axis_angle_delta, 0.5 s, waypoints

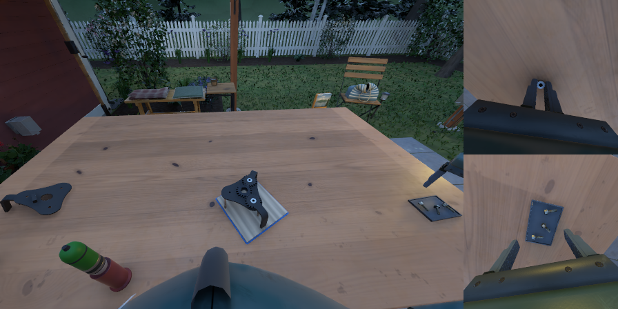R 354 -694 77, 0 0 -100, -86 -51 0, 90. L 279 612 17, 0 1 -100, 75 -66 0, 15. Base. Head -5 41. Camera 113 -7 495, 75 -6 -66, -8 -100 0

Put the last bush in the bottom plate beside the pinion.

left position: 4.1 -18.0 8.2; rotation: -0.03 -0.04 1.00 9.1; gripper: 0.0
base: 0.0 0.0 0.0
